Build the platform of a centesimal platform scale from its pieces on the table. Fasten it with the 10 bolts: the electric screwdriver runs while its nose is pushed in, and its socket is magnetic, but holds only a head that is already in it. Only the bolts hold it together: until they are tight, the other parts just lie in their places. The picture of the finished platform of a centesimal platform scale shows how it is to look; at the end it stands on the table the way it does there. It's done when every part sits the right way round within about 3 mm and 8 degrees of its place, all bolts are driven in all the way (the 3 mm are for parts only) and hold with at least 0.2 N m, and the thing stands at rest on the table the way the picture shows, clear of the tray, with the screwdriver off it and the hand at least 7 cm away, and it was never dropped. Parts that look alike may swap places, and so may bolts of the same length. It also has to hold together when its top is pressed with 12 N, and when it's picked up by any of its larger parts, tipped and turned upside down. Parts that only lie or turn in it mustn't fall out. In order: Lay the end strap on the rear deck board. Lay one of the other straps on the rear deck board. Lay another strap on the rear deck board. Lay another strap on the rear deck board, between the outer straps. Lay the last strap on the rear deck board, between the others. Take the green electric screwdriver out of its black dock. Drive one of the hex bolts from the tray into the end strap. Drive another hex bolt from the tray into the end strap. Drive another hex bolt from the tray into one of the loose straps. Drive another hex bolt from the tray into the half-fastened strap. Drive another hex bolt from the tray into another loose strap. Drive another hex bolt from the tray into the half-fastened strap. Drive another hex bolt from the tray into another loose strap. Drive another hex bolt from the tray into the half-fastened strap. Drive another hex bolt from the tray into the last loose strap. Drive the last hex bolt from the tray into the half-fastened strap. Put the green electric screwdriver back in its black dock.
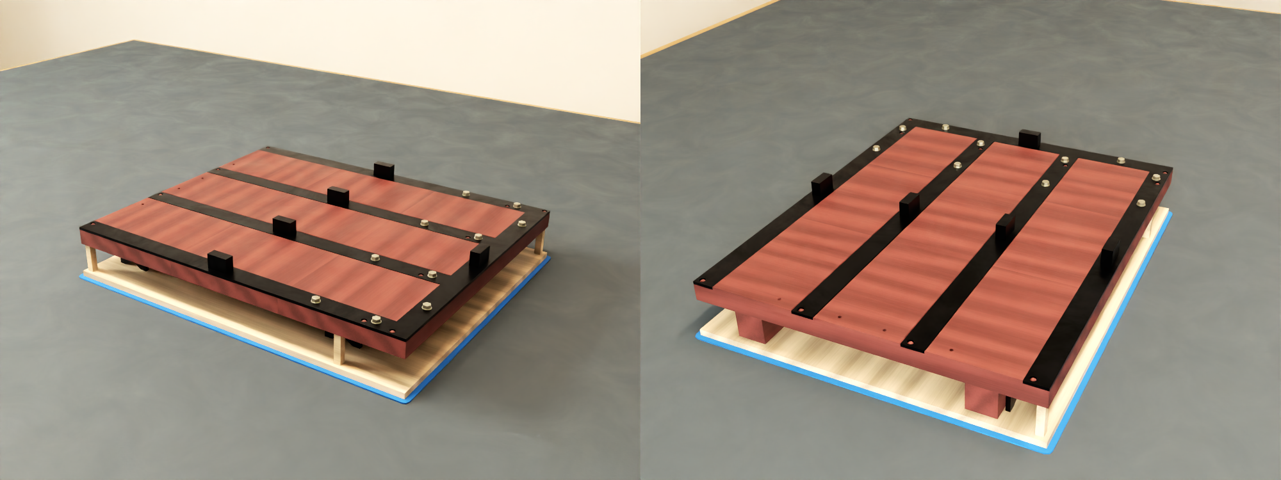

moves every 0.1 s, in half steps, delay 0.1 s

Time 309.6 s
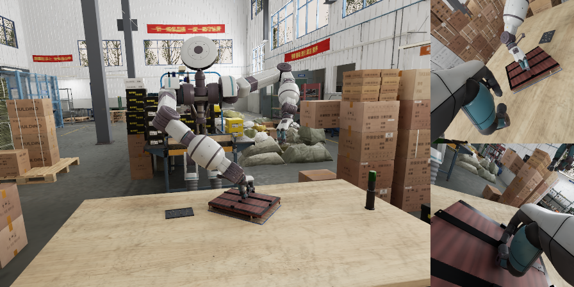C511 R539646604518597519557474578000t525544633i528567635m509556578e433535599 L599586657501599487545511589008t524462633i526421635m509446593e628469777

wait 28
R499500498
R497502497
R497502495t501508496
R497502495500502500500
R497502495
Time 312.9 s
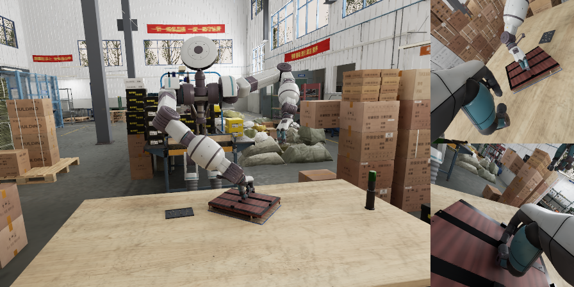C511 R539647604518597519557474578000t525544633i528567635m509556578e432535599 L599586657501599487545511589008t524462633i526421635m509446593e628469777

R497504495
hold
R498502492
R500502492
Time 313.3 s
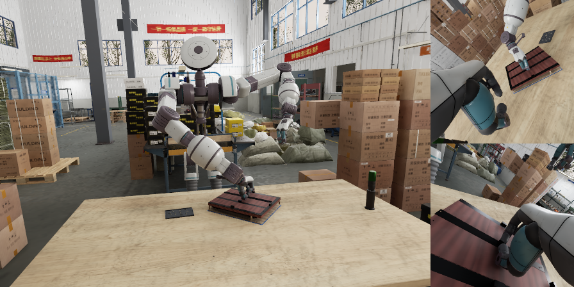C511 R539647603519597518558474578000t525544633i527567635m509556578e432535599 L599586658501599487545511589008t524462633i526421635m509446593e628469777

R502502491
R503502495495500503500t500507497
R503502497489500507500
R504502499486500508500
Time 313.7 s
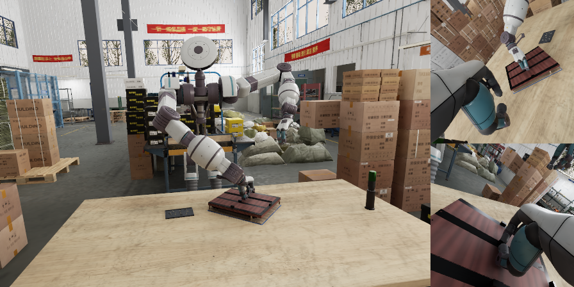C511 R539647603518597517558476578000t525545633i527568635m509556578e433535599 L599586657501599487545511589008t524462633i526421635m509446593e628469777

R502502499486500508500i502491495
R502502499487500507500
R502502499489500507500
R502502499493500506500
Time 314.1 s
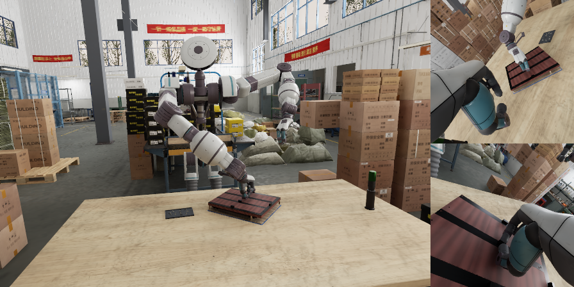C511 R539647603513599509559485579000t524545633i528567635m509556578e436528598 L599586657501599487545511589008t524462633i526421635m509446593e628469777

R500502500
hold
hold
hold
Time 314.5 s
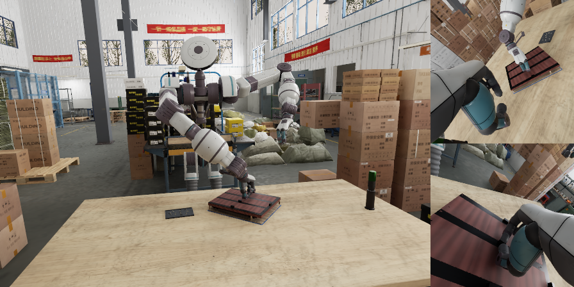C511 R539647603510599505560491580000t524545633i528567635m509556578e438525598 L599586657501599487545511589008t524462633i526421635m509446593e628469777

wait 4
Rt500506498i501492496
Rt500503499i500497498
Rt500499500i501500500
Ri500501500
Rt500499500i500501500
Rt500499500i500501500
Rt500497500i500502500
Rt500493500i499508499m500499503
Rt500492500i498511499m500498508
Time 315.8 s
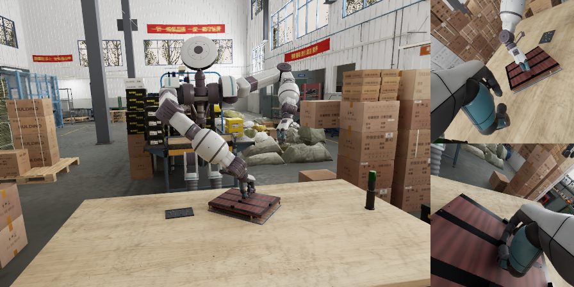C511 R539648603510599505559491580000t524542633i528570635m509556578e438526598 L599586657501599487545511589008t524462633i526421635m509446593e628469777

Rt500494501i499508500m500498509
Ri499503501m500499509
R500496500t500498501m500500507
R500490500e489502499
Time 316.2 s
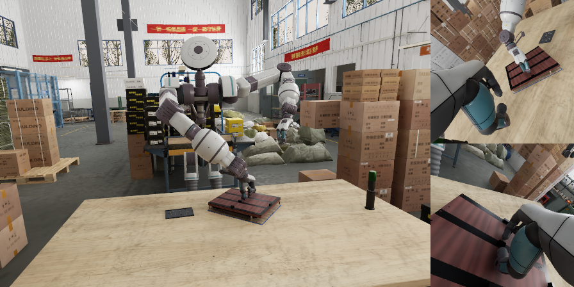C511 R540647603509599505559491580011t524536633i526579635m509554588e438525598 L599586657501599487545511589008t524462633i526421635m509446593e628469777

R500480500t500499500
R498476501t500502500m500500501e482496496
R500472500t500503500
R501480502e485500498
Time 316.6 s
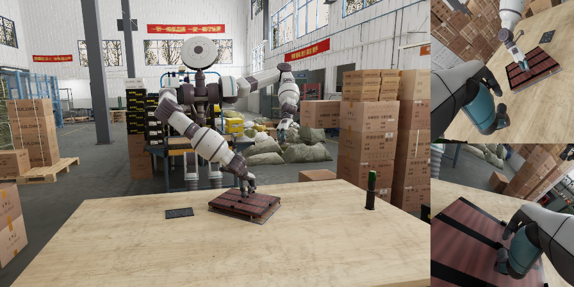C511 R540644603510599504559491580012t524535633i526579636m509554592e435524597 L599586657501599487545511589008t524462633i526421635m509446593e628469777

R502484499
R500490500e487508499
hold
hold
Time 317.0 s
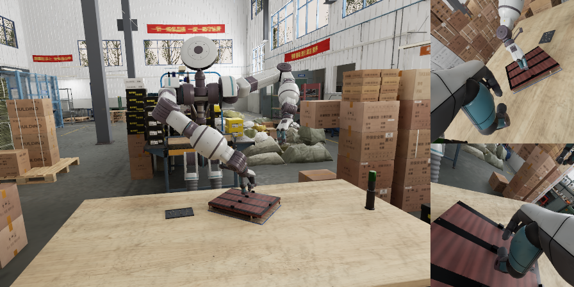C511 R540640603509599504559491580009t524537634i526579636m509554592e433524597 L599586657501599487545511589008t524462633i526421635m509446593e628469777

hold
hold
hold
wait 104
R498492499e492502500 L505502495499500498500
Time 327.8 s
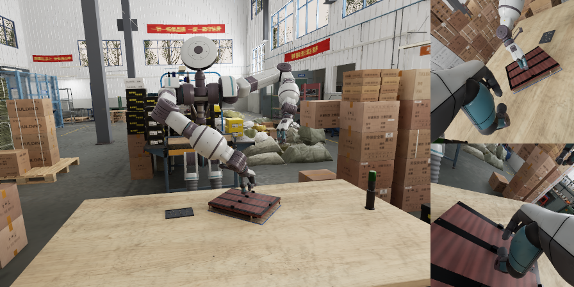C511 R539640603509599505559491580009t524537634i526579636m509554592e432525597 L599586657501599487545511589008t524462633i526421635m509446593e628469777

R495478497e479502499 L512506484497498497500
R492470494 L519508478496494493500e507478465
R489474490 L519508478495494489500e505466457
R487480491 L512506482496496491500e504478468
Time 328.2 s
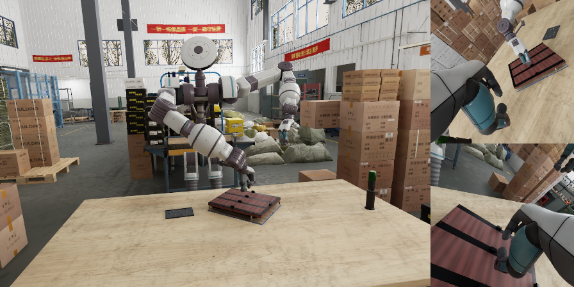C511 R538635602510599504559491580009t524537634i526579636m509554592e429524596 L602587654505599485543511590008t524462633i526421635m509446593e629468774

R487482491 L509506485496496491500e506516500
R487480491 L513506486494494491500
R487478491 L517506485493494489500e507564533
R485482491 L519506485495494489500
